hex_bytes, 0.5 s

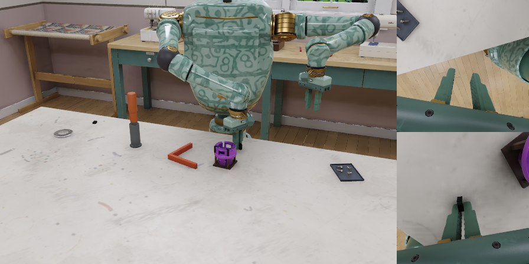R 141 685 1437, 1 100 0, -78 0 -62, 7. L 415 533 1443, 1 100 0, -61 0 79, 27. Base. Camera 705, -1 40 92, 100 1 0

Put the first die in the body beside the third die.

83A9FE4DEA3F8DEAB9FEF800800800800800800C13800800800
